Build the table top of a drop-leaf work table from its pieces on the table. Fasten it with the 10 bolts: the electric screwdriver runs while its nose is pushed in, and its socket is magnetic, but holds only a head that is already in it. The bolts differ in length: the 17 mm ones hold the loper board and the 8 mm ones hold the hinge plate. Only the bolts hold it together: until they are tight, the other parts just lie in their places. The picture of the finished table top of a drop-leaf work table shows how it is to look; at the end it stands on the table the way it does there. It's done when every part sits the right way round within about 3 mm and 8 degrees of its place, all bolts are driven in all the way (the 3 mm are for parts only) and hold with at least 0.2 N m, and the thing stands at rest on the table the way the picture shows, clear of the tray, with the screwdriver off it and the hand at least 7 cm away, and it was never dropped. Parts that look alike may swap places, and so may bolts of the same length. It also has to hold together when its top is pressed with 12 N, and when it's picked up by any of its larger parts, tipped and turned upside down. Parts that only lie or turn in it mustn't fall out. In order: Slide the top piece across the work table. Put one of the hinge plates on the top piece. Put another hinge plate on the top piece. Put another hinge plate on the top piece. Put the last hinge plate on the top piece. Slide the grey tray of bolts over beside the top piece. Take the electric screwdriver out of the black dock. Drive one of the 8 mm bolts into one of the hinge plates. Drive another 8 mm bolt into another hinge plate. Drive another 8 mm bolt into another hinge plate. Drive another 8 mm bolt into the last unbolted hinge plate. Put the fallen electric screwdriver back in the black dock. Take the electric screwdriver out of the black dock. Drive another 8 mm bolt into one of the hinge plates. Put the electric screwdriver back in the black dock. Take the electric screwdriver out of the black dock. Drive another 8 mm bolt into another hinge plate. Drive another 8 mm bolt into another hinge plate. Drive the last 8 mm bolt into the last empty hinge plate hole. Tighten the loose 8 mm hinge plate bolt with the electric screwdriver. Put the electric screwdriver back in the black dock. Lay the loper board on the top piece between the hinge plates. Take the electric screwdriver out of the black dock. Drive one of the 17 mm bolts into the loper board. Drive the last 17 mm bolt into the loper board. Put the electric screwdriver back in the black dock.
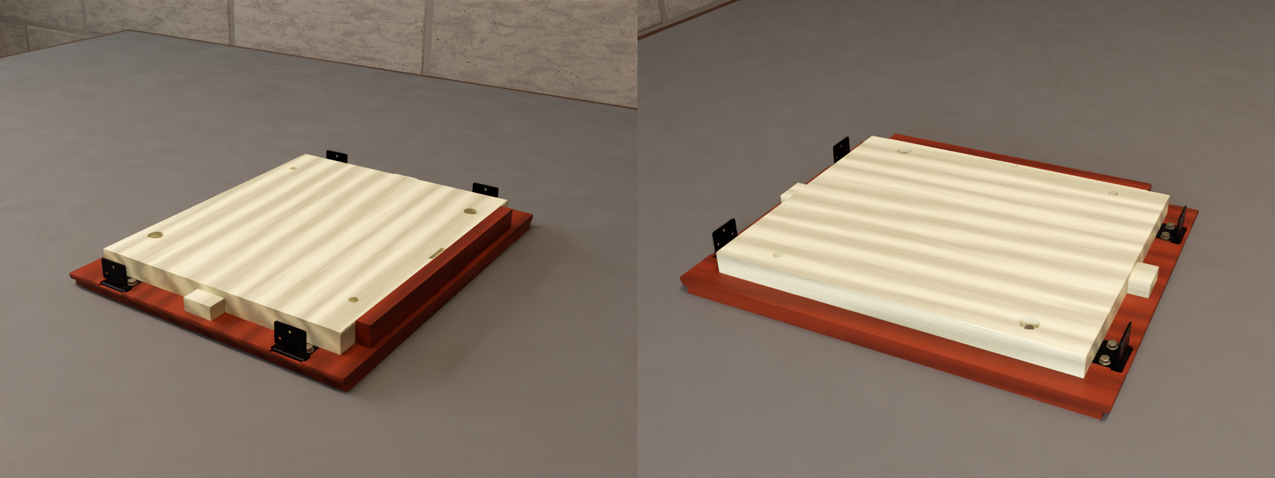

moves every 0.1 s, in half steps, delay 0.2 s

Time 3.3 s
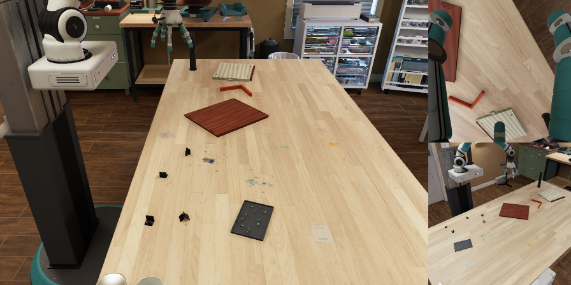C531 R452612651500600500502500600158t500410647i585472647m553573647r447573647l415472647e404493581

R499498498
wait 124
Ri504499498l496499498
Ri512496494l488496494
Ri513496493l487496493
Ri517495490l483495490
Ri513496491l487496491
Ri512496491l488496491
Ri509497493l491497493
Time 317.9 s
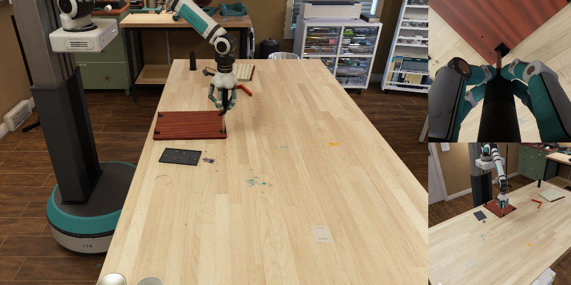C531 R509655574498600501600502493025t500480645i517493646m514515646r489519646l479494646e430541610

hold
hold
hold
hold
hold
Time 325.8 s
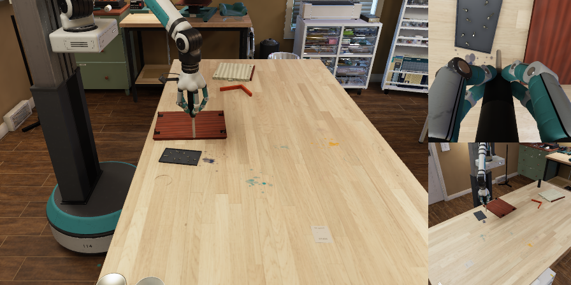C531 R477642540499600506574497567026t500480645i517494646m512516646r487518646l478493646e412527593

R486526491
R495520497
R497512500
hold
hold
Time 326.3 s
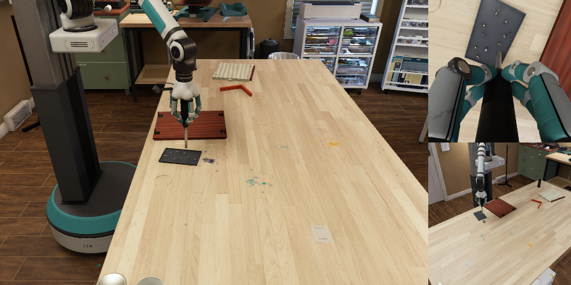C531 R472650536497600500566502575026t500480645i517494646m512516646r487518646l478493646e412528592

Rm478472474
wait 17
Rt499524484
Rt499524484
Rt499525484
Rt499525484
Rt499524484
Rt499524484
Rt499524484
R497496503t499524484
R490504501t499524484
R483512499t499524484
R483514499t499524484
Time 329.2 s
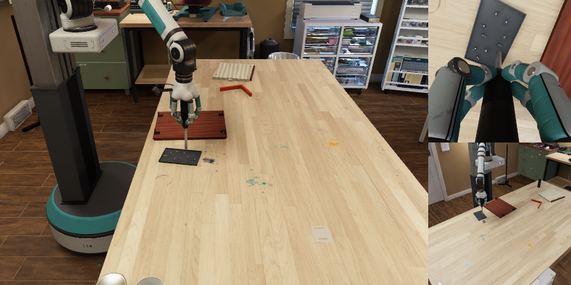C531 R472650536497600500566502575026t500480645i517494646m512516646r487518646l478493646e412528592

R490512501t499524484
R496510501t499524484
R497506503t499524484i467511475
R497502503t499524484
R497500503t499524484
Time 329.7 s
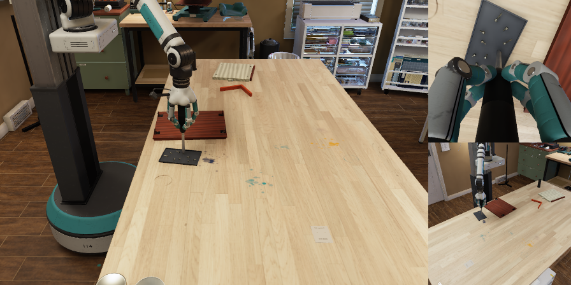C531 R469655535497600500566502575026t500480645i517494646m512516646r487518646l478493646e412530590

R498502501t499524484
R498502501500502500500t499524484
R503500503500520500500t499524484l536516469
R510500505500540500500t499524484
R515500505500548500500t499524485
R515500505499550498500t499524485
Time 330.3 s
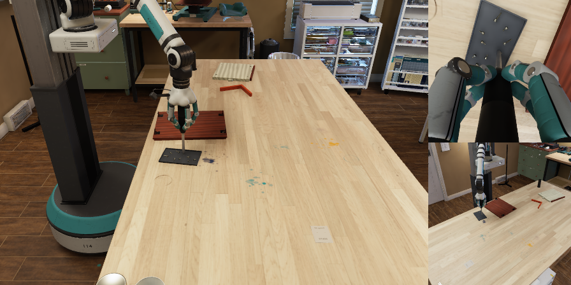C531 R470655535497600500570502571026t500480645i517494646m512516646r487518646l478493646e412530590

R515500505499552498500t499524485
R515500505502552499500t499524484
R514500504502550499500t499524484
R512500505499550498500t499524485
R515500505499550498500t499524485
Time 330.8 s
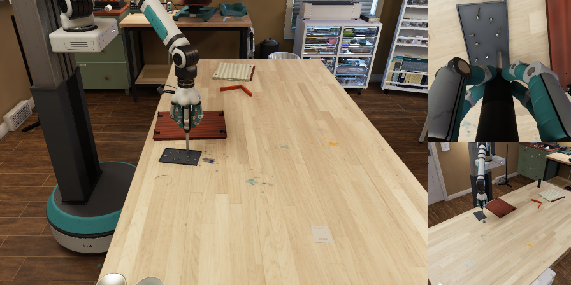C531 R474655536497600501595502531026t500480645i517494646m512516646r487518646l478493646e414533591

R515500505500550500500t499524485
R515500505502550499500t499524485
R514500507500544497500t499524485m479472475
R512500505499530498500t499524485i468511475
R514500507500514500500t499524484
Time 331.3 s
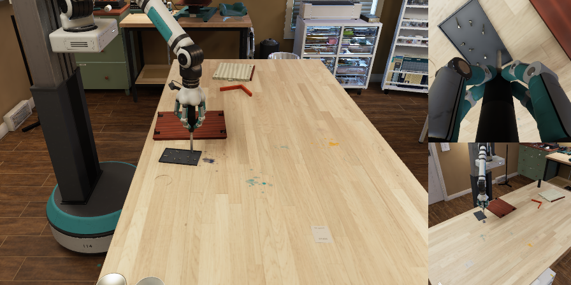C531 R478655537498600502599503485026t500480645i517494646m512516646r487518646l478493646e415535591

R512500508t499524484
R508500512t499524485
R504500510500490497500t499524485
R502500506500480497500t499524485
R500500503500474500500t499524485
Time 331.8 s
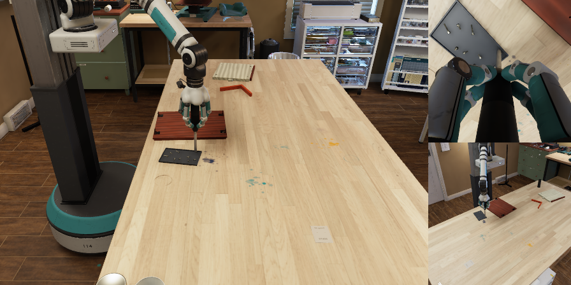C531 R482655538498600502596503471026t500480645i517494646m512516646r487518646l478493646e417537592

R498500501500472500500t499524485
R498500501500480500500t499524485
R497498500t499524485
R498496501t499524485
Rt499524485
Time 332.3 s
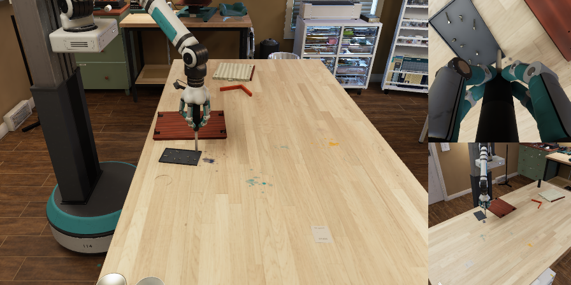C531 R482655538498600501600502491026t500480645i517494646m512516646r487518646l478493646e417537592

R498494501t499524485
R498492501t499524485
R498490501t499524484
Rt499524485
Rt499524485
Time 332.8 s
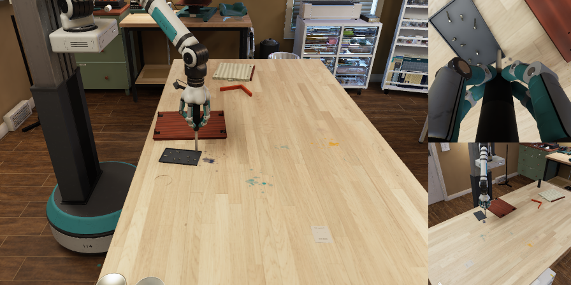C531 R482655538498600502600502492026t500480645i517494646m512516646r487518646l478493646e417537592

R497494503t499524485
Rt499524485
Rt499524485
Rt499524485
Rt499524485
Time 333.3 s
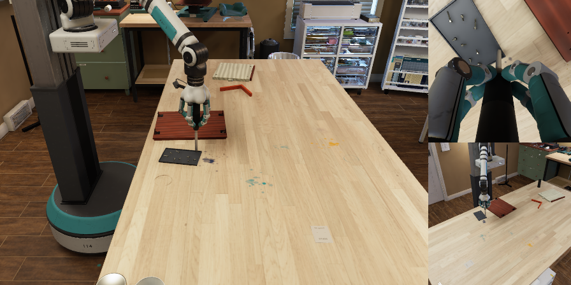C531 R482654538498600501600502492026t500480645i517494646m512516646r487518646l478493646e417536592

R497494500500502497500t499524485
R489486499502508493500t499524485i468511476
R477480498502516487500t499524485l537516469
R465482496504530478500t499524485
R455490494509542471500t499524485
R448498495514548467500t499524485
R447504494515548466500t499524485
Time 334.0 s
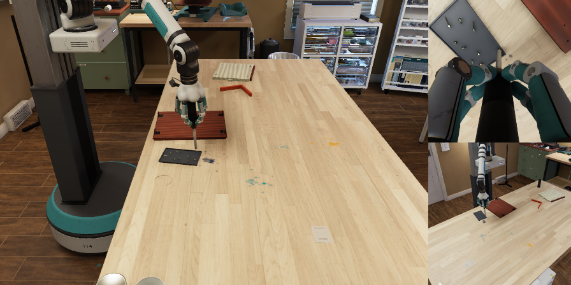C531 R479652538505600503598495483026t500480645i517494646m512516646r487518646l478493646e412529591

R448508492518546466500t499524485
R451512495522546467500t499524485
R451516495525544468500t499524485
R452518494528542468500t499524485r519466471
R454520495532542467500t499524485
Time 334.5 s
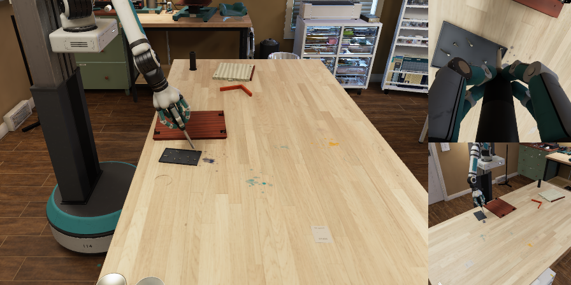C531 R467653536538592507576474441026t500480645i517494646m512516646r487518646l478493646e399521585

R456522496535540467500t499524485m478473475r520465470
R456526496538538467500t499524485
R456530496539536466500t499524485
R459536496542532466500t499524485
R462540496542528466500t499524485r520466471
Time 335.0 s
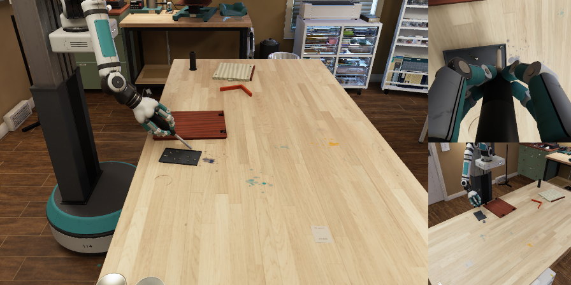C531 R455660534569571511534481408025t500480645i517495646m511516646r487518646l478493646e388528574

R466542498539522466500t499524485
R472542498532516470500t499524485m479472475
R480536499520510477500t499524485
R490526501510504484500t499524485
R494514502t499524485r520466470
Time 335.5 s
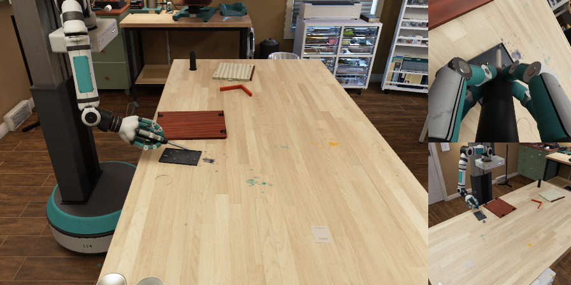C531 R446671533590542513510511401025t500480645i517495646m511516646r487518646l478493646e378550562

R497502503500500497500t499524485
Rt499524485r520466471
Rt499524485
Rt499524485
Rt499524485
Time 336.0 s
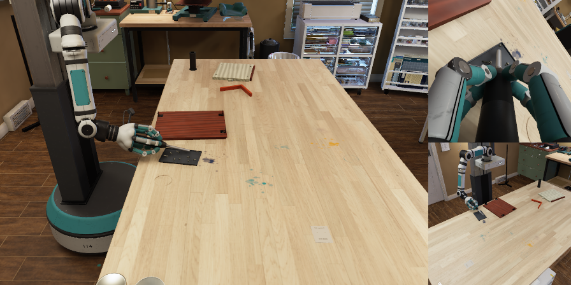C531 R445674533593534514509515402025t500480645i517495646m511516646r487518646l478493646e376558560

Rt499524484
Rt499524485
Rt499524485
Rt499524485
Rt499524485
Rt499524485
Rt499524485
Rt499524485
Rt499524485
Rt499524485l537516468
Rt499524485r520466470
Rt499524485
Rt499524485
Rt499524485
Rt499524485
R503500503t499524485
R510502505t499524485
R515504505500498500500t499524485
R514504507t499524485i468510476
R512502508t499524485
R511500509t499524485
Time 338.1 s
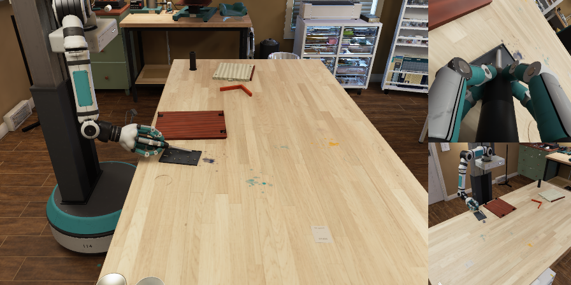C531 R447675533593534514510515402025t500480645i517495646m512516646r487518646l478493646e378559560

R512498508t499524485
R511498506t499524485
R510498505t499524485
R508498503t499524485
R507498502t499524485
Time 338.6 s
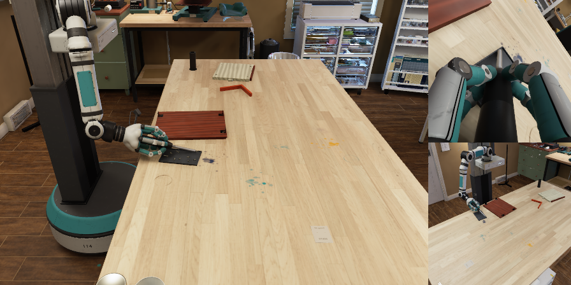C531 R451676534593534514509515402025t500480645i517494646m512516646r487518646l478493646e380560561

R507498502t499524485i469510477m479473476
R507498502t499524485
R508498501t499524485
R507496502t499524485l537515468
R505496503t499524485
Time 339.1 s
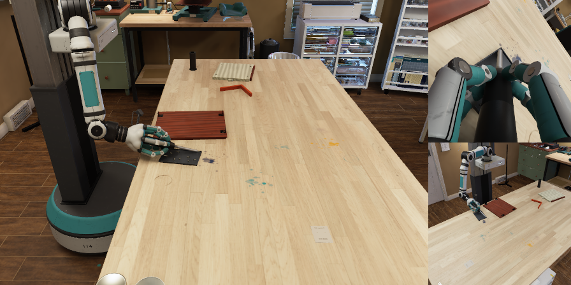C531 R453676534593534514509515401025t500480645i517494646m512516646r487518646l478493646e382560562

R505496503511504504500t499524485
R504498502535512507500t499524485
R504498502552518508500t499524485
R504500502558520508500t499524485i469511477
R504500502560520508500t499524485
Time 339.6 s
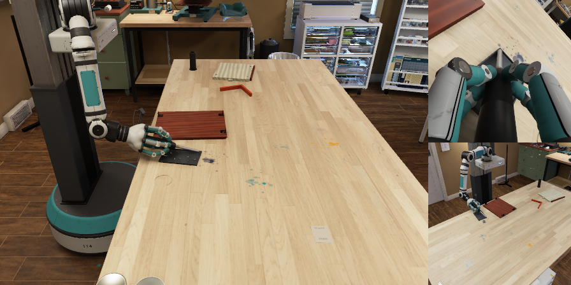C531 R454676534593534513502531405025t500480645i517494646m512516646r487518646l478493646e382560562

R504498502560520508500t499524485
R504498502560520508500t499524485
R503500503559520510500t499524485
R503500503559520510500t499524485
R504500502560520508500t499524485r519465470l538515467
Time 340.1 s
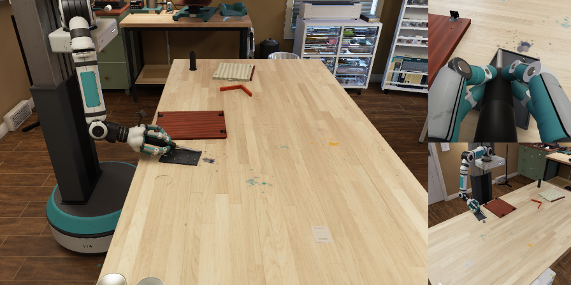C531 R454676533593533513482576437025t500480645i517494646m512516646r487519646l478493646e382561562

R504500502560520508500t499524485
R504500505559520510500t499524485l537514468
R504500505559522510500t499524485
R504500505560522508500t499524485m478474476
R505500503560520508500t499524485
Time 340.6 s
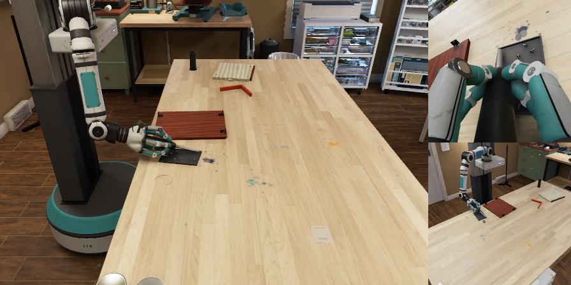C531 R454676533593533513468594491025t500480645i517494646m512516646r487518646l478493646e382561562

R504500502559520510500t499524485
R504500505559520510500t499524485
R504500505560520508500t499524485
R505500503560520508500t499524485
R505500503559520510500t499524485r519464469
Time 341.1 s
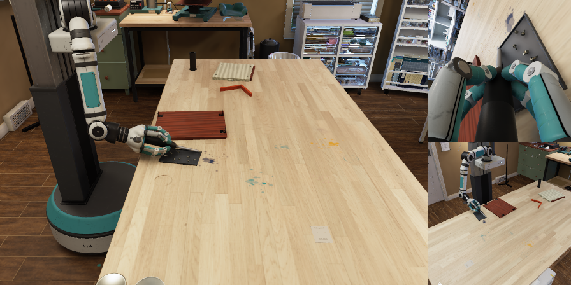C531 R454676533594533512465581548025t500480645i517494646m512516646r487518646l478493646e382561562

R505498506559520510500t499524485r519465470
R505498506560520508500t499524485
R505500503549516508500t499524485r519464469
R505500503525508505500t499524485
Rt499524485r519465470
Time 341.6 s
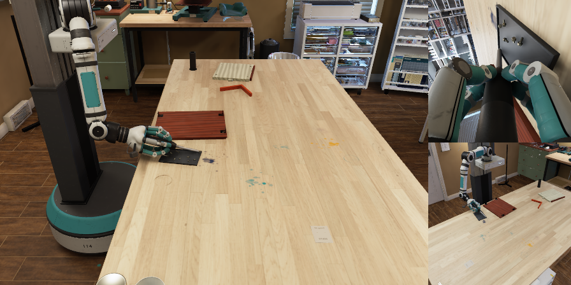C531 R454677533593534512473544585025t500480645i517494646m512516646r487518646l479493646e382561562

Rt499524485
Rt499524485
Rt499524485
R503496503t499524485
R498490501t499524485
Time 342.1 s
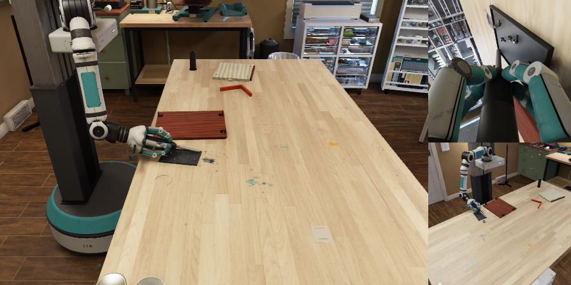C531 R454677533593534512476534591025t500480645i517495646m511516646r487518646l479492646e383561562

R495484497498498501500t499524485l537515468
R495474497487494506500t499524485
R497468497474488512500t499523485m479473476
R504460499460482519500t499523485
R510456502452476524500t499523485
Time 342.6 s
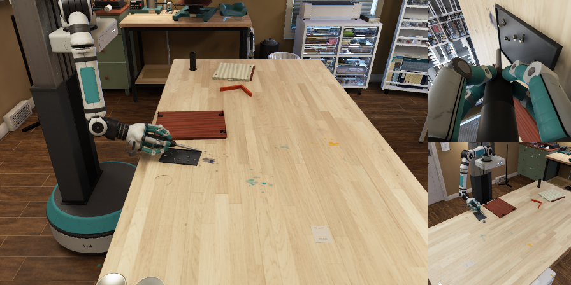C531 R453673533592538512472539588025t500480645i517495646m511516646r487518646l479492646e382557562

R513456502449472526500t499523485
R517458504449468526500t499523485
R520458504451464526500t499523485l537516468
R521460506454462527500t499523485i469510477
R524462506456460528500t499523485
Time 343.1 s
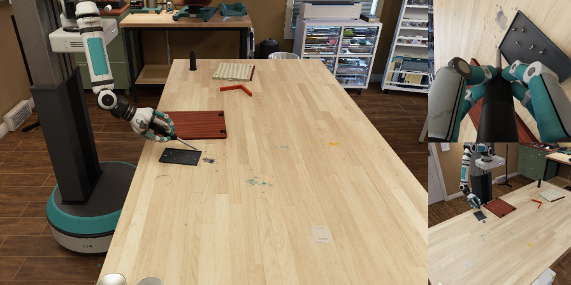C531 R456664533577563511442563552025t500480645i517495646m511516646r487518646l479492646e387537569

R525466507458458528500t499523485
R527468506461454529500t498523485
R529470506464452529500t498523486
R532472506467450529500t498523486
R531474508470450529500t498523485
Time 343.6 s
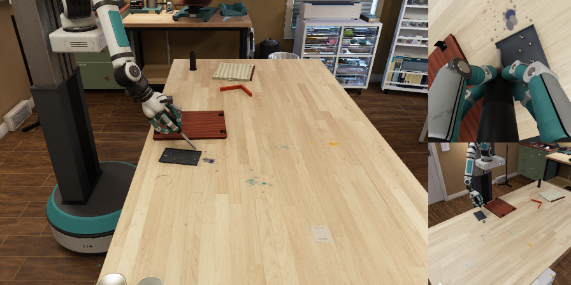C531 R463656534554584508416554498025t500480645i517495646m511516646r487518646l479493646e394523580

R532476506472448529500t498523485
R533478508475446530500t498523485
R535484509481446530500t498523486
R532486509485446532500t498523486
R528488508488450529500t498523485
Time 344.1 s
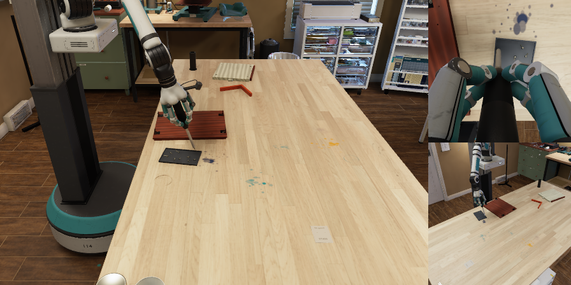C531 R472651535526597504420524445025t500480645i517495646m511516646r487518646l479493646e403522588

R527490506490456525500t498523485
R518494505495466518500t498523485
R512496505498478513500t498523486
R505496503498488507500t498523486i469509477
R500496503t498523486
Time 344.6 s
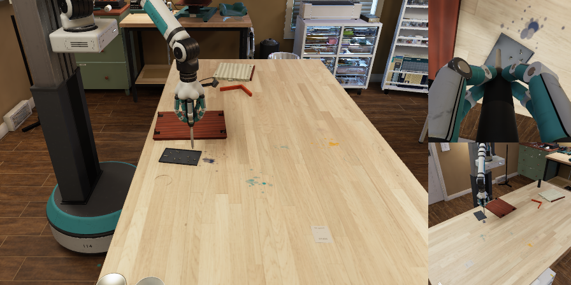C531 R478650537502600501445502416025t500480645i517495646m511516646r487518646l479493646e413529592

Rt498523485r520466470
Rt498523485
Rt498523485
Rt498523486l537516468
Rt498523486
Rt498523485
Rt498523485
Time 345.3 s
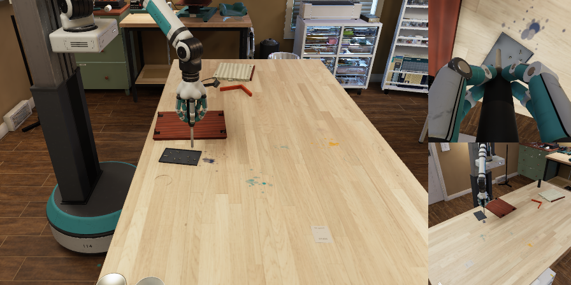C531 R479650537500600501448500415025t500480645i517495646m512516646r487518646l479493646e414531592

Rt498523485
Rt498523486
Rt498523486
Rt498523486
Rt498523485
Rt498523485
Rt498523486
Rt498523486
Rt498523486
Rt498523486
Rt498523486
Rt498523486
Rt498523486
Rt498523486
Rt498523486
Rt498523486
R494488505t498523486
R488474511t498523486
R476464521t498523486
R456462538t498523486
R441466551t498523486
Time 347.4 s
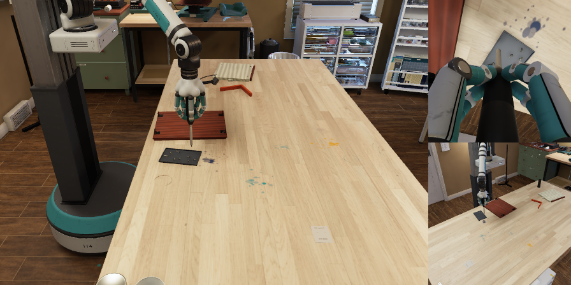C531 R477647538500600501448500415025t500480645i517495646m512516646r487518646l479493646e413528593

R432478559t498523486
R428488563500498500500t498523486
R427494566t498523486
R427496566t498523486m479473476
R427498566t498523486
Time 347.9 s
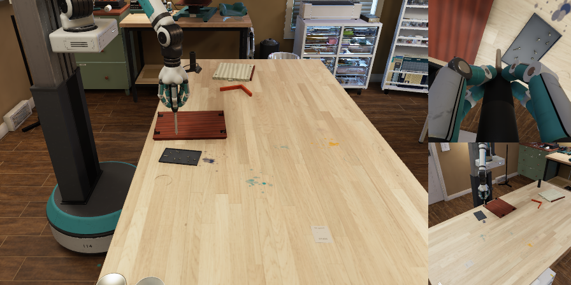C531 R460641552500600500449500414025t500480645i517495646m512516646r487518646l479493646e404511600

R430500563t498523486
R435504557498498501500t498523486r520465470
R449508545t498523486
R468516528t498523486
R485520513t498523486
